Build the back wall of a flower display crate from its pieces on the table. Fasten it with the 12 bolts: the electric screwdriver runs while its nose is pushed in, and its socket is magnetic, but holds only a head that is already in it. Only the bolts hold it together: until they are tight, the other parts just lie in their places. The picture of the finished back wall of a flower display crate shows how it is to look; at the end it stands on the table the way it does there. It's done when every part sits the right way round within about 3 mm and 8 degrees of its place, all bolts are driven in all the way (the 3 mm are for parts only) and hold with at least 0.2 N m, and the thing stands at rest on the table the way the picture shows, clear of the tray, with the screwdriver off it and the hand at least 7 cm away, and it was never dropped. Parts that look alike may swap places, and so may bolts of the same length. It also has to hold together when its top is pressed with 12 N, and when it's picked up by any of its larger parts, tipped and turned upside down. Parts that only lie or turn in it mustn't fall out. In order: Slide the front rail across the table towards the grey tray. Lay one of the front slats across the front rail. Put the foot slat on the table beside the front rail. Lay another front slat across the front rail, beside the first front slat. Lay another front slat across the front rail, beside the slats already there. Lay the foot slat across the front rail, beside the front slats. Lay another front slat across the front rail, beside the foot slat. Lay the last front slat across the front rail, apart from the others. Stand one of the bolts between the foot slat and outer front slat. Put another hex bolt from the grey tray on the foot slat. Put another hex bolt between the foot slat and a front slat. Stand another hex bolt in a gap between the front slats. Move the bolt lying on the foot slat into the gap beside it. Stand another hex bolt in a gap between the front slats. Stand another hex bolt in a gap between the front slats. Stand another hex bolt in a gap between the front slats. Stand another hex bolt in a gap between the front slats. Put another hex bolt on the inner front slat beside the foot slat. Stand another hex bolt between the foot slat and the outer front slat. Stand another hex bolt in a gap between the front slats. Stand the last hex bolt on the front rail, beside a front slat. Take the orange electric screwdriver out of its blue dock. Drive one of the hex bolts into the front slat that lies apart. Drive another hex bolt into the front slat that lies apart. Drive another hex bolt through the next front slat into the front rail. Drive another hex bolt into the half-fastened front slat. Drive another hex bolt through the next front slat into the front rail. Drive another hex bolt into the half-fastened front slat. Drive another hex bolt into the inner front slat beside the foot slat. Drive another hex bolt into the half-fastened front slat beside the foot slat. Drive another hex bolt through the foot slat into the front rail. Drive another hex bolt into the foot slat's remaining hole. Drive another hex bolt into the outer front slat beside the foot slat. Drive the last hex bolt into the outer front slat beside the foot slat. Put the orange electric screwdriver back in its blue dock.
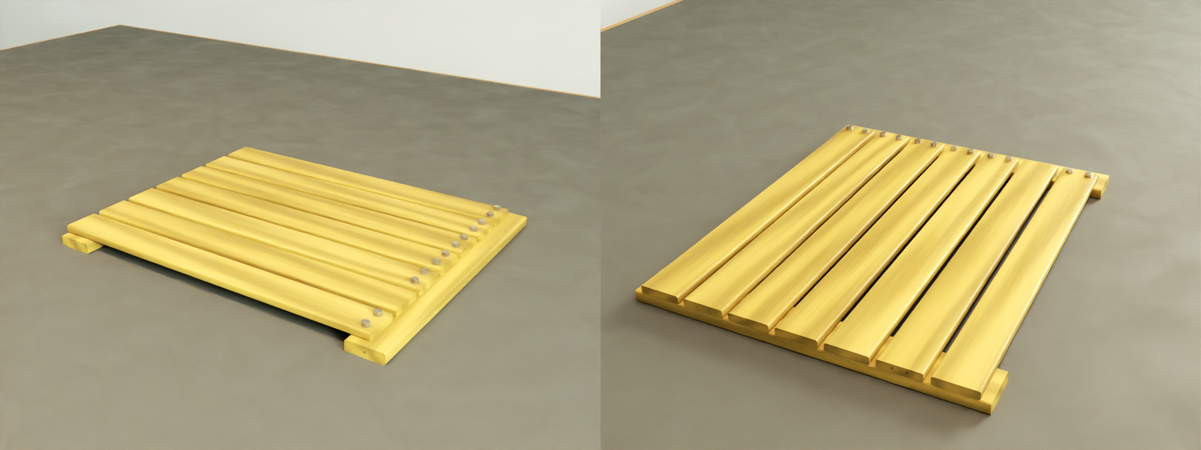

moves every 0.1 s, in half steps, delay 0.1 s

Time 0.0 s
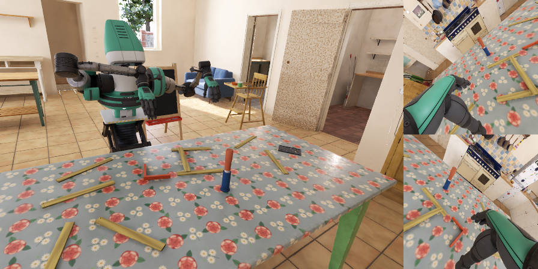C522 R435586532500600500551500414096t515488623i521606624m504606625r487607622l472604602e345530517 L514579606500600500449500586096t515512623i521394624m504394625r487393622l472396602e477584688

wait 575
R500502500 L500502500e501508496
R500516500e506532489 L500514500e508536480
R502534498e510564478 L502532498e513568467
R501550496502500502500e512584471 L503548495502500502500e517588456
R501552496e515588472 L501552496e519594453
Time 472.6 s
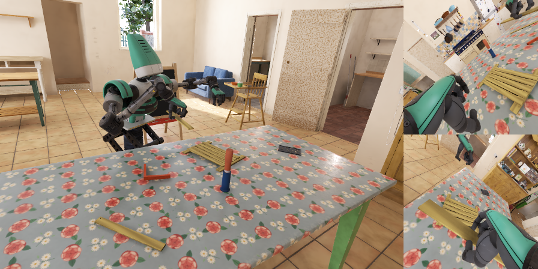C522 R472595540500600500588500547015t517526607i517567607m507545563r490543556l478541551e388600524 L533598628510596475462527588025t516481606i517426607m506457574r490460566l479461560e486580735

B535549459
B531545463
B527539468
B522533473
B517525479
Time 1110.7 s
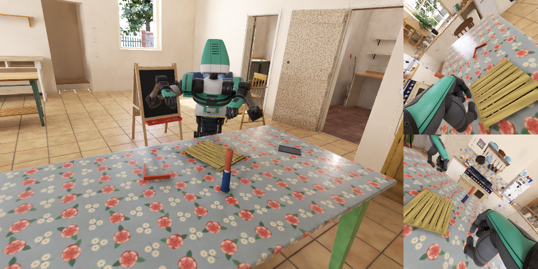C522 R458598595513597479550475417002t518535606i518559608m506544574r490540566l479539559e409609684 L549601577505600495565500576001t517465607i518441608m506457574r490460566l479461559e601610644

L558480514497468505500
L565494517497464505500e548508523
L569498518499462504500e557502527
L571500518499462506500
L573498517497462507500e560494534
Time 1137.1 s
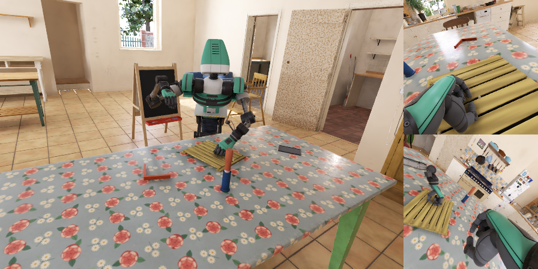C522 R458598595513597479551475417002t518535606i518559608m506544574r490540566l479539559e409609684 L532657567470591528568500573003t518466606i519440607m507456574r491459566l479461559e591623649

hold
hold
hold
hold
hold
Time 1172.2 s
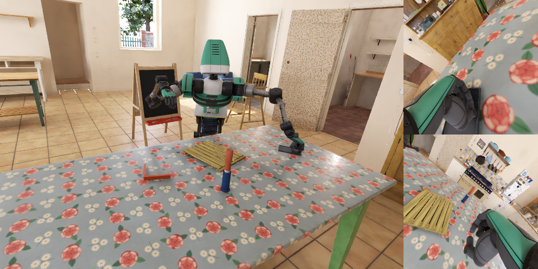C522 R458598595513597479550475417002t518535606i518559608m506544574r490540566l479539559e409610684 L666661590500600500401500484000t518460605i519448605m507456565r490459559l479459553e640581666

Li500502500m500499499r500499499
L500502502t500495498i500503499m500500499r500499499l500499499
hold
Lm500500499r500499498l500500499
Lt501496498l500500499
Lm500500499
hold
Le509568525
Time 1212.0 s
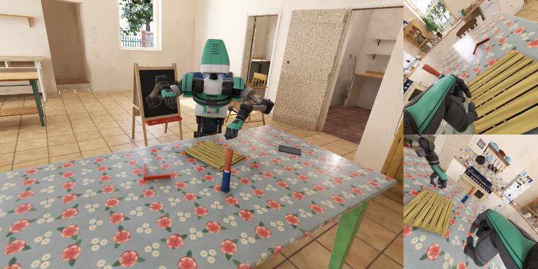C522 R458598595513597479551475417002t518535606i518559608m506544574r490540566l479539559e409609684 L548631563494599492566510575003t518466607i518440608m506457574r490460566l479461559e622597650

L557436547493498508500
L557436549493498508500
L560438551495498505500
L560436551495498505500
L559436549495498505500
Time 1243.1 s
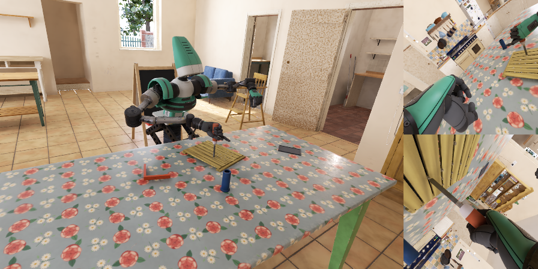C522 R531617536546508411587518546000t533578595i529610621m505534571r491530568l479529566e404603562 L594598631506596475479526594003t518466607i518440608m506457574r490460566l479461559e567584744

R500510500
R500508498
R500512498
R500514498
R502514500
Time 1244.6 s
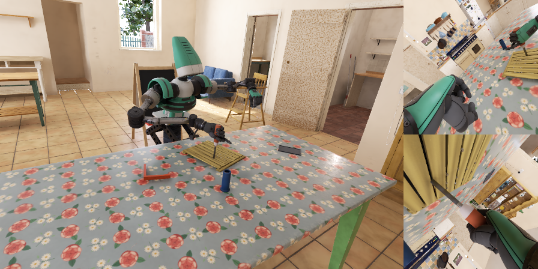C522 R534620539546505411584529545000t533578595i529610621m505534571r491530568l479528566e409604561 L594598632506596474479526594003t518466607i518440608m506457574r490460566l479461559e567584744

Rm500510483
hold
hold
hold
hold
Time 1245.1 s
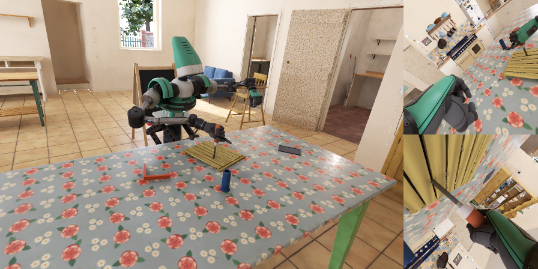C522 R534620539546505411584530545000t533578595i529610621m506534571r491530568l479528566e409604561 L594598632506596474479526594003t518466607i518440608m506457574r490460566l479461559e567584744

Rt499504497
hold
Rm499510483l499513481
hold
hold
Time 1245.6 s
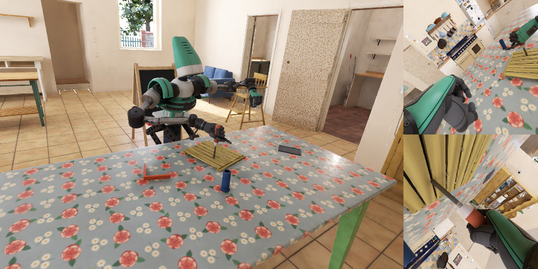C522 R534620539546505411584530545000t533578595i529610621m506534571r491530568l479528566e409604561 L594598632506596474479526594003t518466607i518440608m506457574r490460566l479461559e567584744

hold
Rr499512480
hold
Rt500505496
hold
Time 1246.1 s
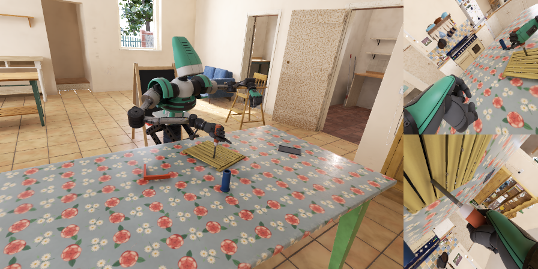C522 R534620539546505411584530545000t533578595i529610621m505534571r491530568l479528566e409604561 L594598632506596474479526594003t518466607i518440608m506457574r490460566l479461559e567584744

hold
hold
hold
hold
hold
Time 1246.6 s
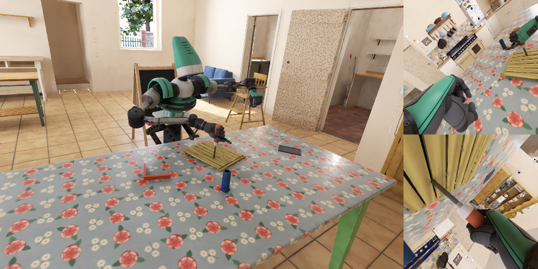C522 R534620539546505411584530545000t533578595i529610621m505534571r491530568l479528566e409604561 L594598632506596474479526594003t518466607i518440608m506457574r490460566l479461559e567584744

R498504500m500510483
R498498500500502498500
R495492497501502496500
R492484493507500492500
R489474486508500490500t499504495
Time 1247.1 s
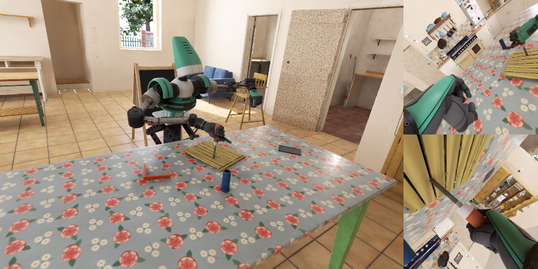C522 R533619538545506411585528545000t533578595i529610621m506534571r491530568l479528566e408604561 L594598631506596475479526594003t518466607i518440608m506457574r490460566l479461559e567584744

R487470476510500490500
R493478467509500492500m499510483
R502490451505500495500
R510498441
R515500434502498500500
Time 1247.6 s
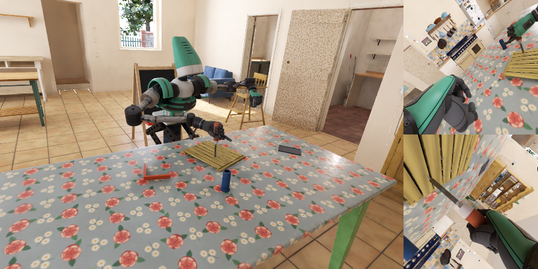C522 R532614529546508411587518546000t533579593i529610621m505534571r491530568l479528566e405601561 L594598631506596474479526594003t518466607i518440608m506457574r490460566l479461559e567584744

R515500434t500504498l498512480
R511498434r498512480
R508500443t500503498
R507500456
R505500474t499504496
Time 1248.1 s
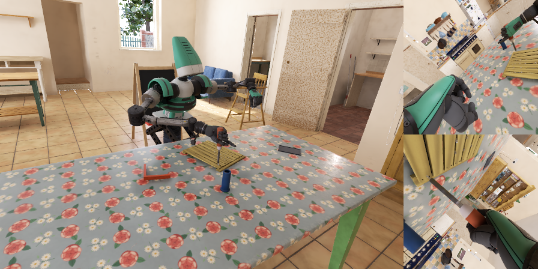C522 R535614512546508412586518547000t534578595i529610621m505534571r491530568l479528566e410600560 L594598631506596475479526594003t518466607i518440608m506457574r490460566l479461559e567584744

R502498491
R500498500502500502500l499513481
hold
hold
hold
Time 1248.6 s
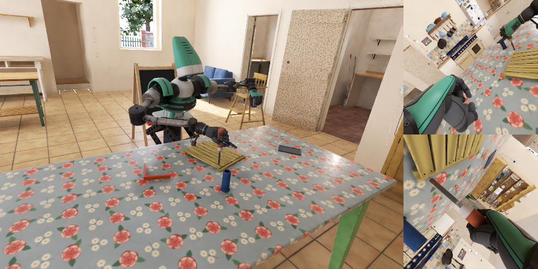C522 R536615510547509412586518547000t533578595i529610621m505534571r491530568l479528566e411599559 L594598631506596474479526594003t518466607i518440608m506457574r490460566l479461559e567584744

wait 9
Rm499510484r499512481
hold
hold
Rm500510484
Rl498512481
hold
Rt499503497
hold
hold
hold
R500500500l499513481
R502502500m499510484
R502504500
R500504500
R498504500
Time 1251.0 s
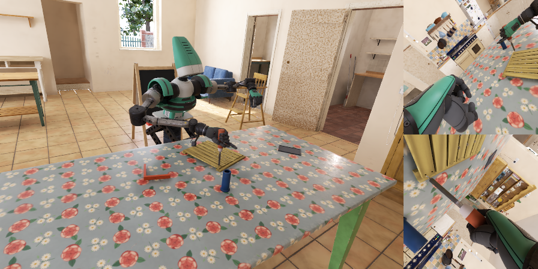C522 R537615509547509412586518547000t533578594i529610621m505534571r491530568l479528566e412599559 L594598631506596475479526594003t518466607i518440608m506457574r490460566l479461559e567584744

R498504500
R500504502
R500502502
Rt500503498
hold
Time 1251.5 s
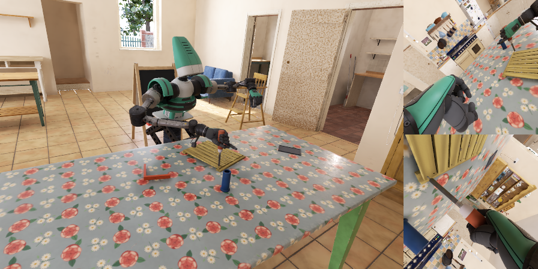C522 R537617509547509412586518547000t533578594i529610621m505534571r491530568l479528566e412600559 L594598631506597475479526594003t518466607i518440608m506457574r490460566l479461559e567584744

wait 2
Rl498512481
Rt499504497
Rr498512481
Rl499513481
R500500500
R500502500
R500506502
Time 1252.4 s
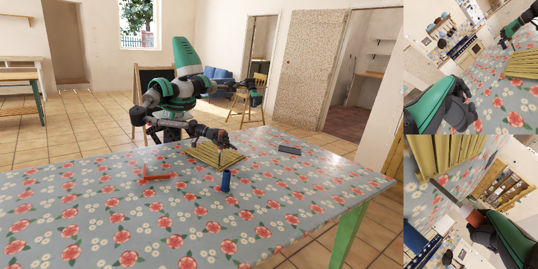C522 R537617509546509412586518547000t533578595i529610621m505534571r491530568l479528566e412600559 L594598631506596475479526594003t518466607i518440608m506457574r490460566l479461559e567584744

R500508502
R500508500
R500510500l498512481
R500514500t499504496
R500514500
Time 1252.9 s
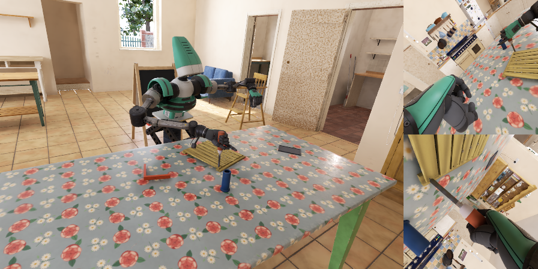C522 R537619509547509412586518547000t533578595i529610621m505534571r491530568l479528566e412601559 L594598632506596474479526594003t518466607i518440608m506457574r490460566l479461559e567584744

hold
Rt500504496
R500510502m500510484
hold
Rr499512481
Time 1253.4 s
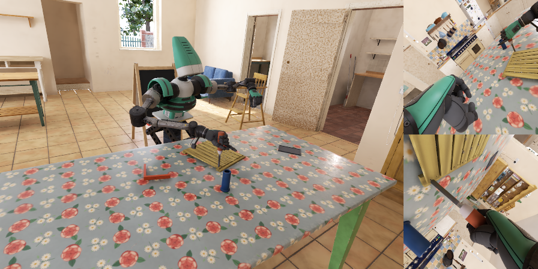C522 R536619509547510412586518548000t533578594i529610621m505534571r491530568l478528566e412601559 L594598632506596474479526594003t518466607i518440608m506457574r490460566l479461559e567584744

R502510500
hold
R500510502l499513481
R500510502
hold
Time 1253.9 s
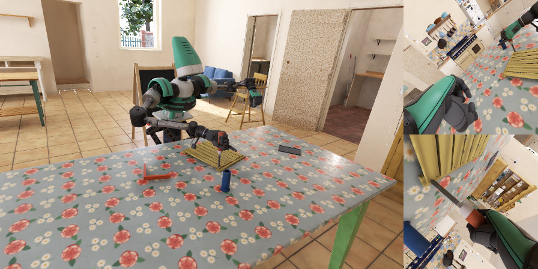C522 R537619509547510412586518548000t533578594i529610621m505534571r491530568l479528566e412601559 L594598632506596474479526594003t518466607i518440608m506457574r490460566l479461559e567584744

hold
hold
Rt499504497
R500510502
hold
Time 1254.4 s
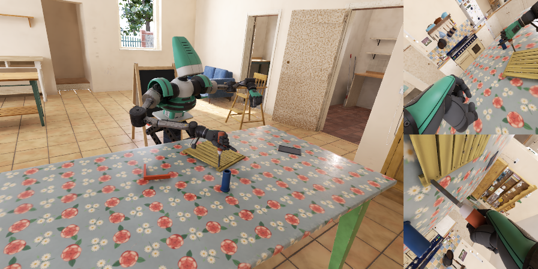C522 R537619509547510412586518548000t533578594i529610621m505534571r491530568l479528566e412601559 L594598632506596474479526594003t518466607i518440608m506457574r490460566l479461559e567584744

R500512502
hold
hold
hold
Rt500504497l499513482
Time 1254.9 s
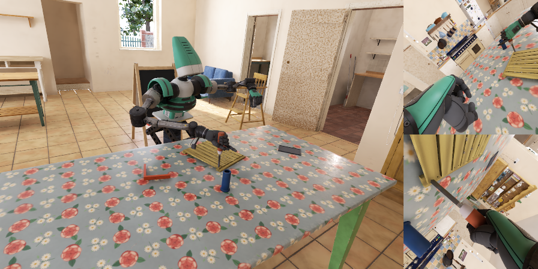C522 R537620509547509412586518548000t533578595i529610621m505534571r491530568l479528566e412602560 L594598632506596474479526594003t518466607i518440608m506457574r490460566l479461559e567584744

Rr499512481
hold
R500512502
hold
Rt500505496
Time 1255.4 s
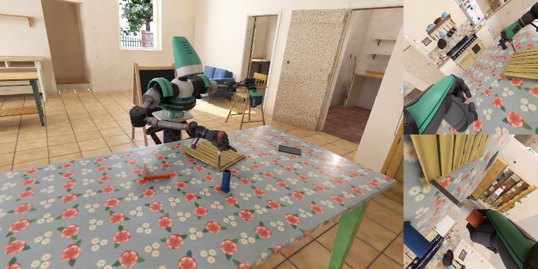C522 R537620509547509412586518547000t533578595i529610621m505534571r491530568l479528566e412602560 L594598632506596474479526594003t518466607i518440608m506457574r490460566l479461559e567584744

hold
hold
Rt499505495l499512481
hold
hold
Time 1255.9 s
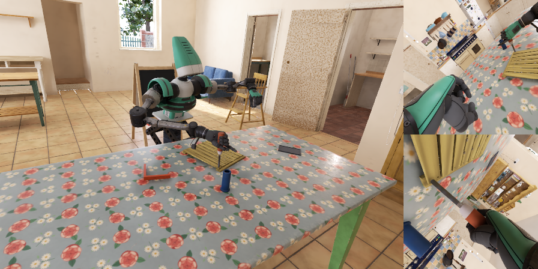C522 R537620509547509412586518547000t533578595i529610621m505534571r491530568l479528566e412602560 L594598632506596474479526594003t518466607i518440608m506457574r490460566l479461559e567584744

hold
R500512502
hold
Rl498512481
hold
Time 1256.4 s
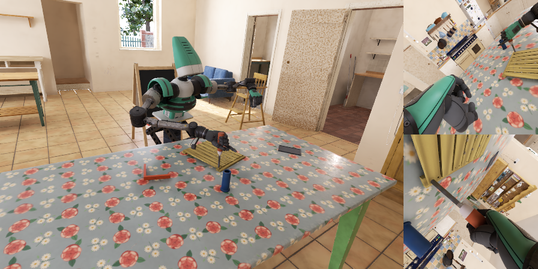C522 R537620509547509412586518547000t533578595i529610621m505534571r491530568l479528566e412602560 L594598632506596474479526594003t518466607i518440608m506457574r490460566l479461559e567584744

hold
hold
hold
R500512502t499504496
hold
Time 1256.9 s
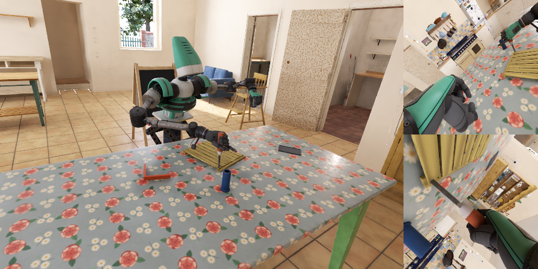C522 R537620509547509412586518547000t533578595i529610621m505534571r491530568l479528566e412602560 L594598632506596474479526594003t518466607i518440608m506457574r490460566l479461559e567584744

hold
R500512500l499513481
hold
hold
hold
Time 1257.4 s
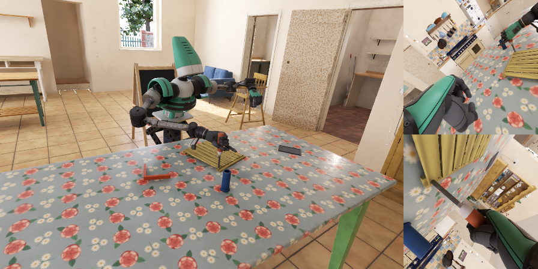C522 R537620509547510412586518548000t533578594i529610621m505534571r491530568l479528566e412602560 L594598632506596474479526594003t518466607i518440608m506457574r490460566l479461559e567584744

R500512502
hold
Rt500504497
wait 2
Rt499504497
hold
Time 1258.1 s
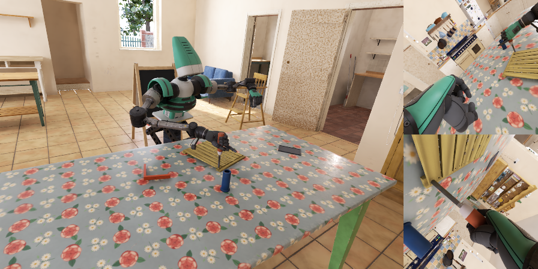C522 R536620509547510412586518548000t533578595i529610621m505534571r491530568l479528566e412602560 L594598632506596474479526594003t518466607i518440608m506457574r490460566l479461559e567584744

Rl499512481
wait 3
Rr499512480
hold
Rt500504496
hold
hold
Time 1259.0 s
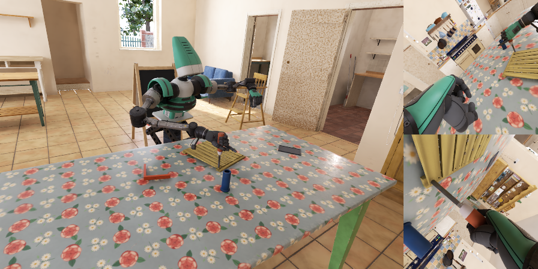C522 R537620509547510412586518548000t533578595i529610621m505534571r491530568l479528566e412602560 L594598632506596474479526594003t518466607i518440608m506457574r490460566l479461559e567584744

hold
hold
hold
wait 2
Rm500510483
hold
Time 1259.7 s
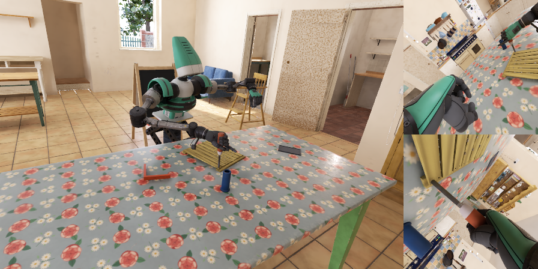C522 R536620509547510412586518548000t533578595i529610621m505534571r491530568l479528566e412602560 L594598632506596474479526594003t518466607i518440608m506457574r490460566l479461559e567584744

hold
hold
hold
hold
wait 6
Rt499504497
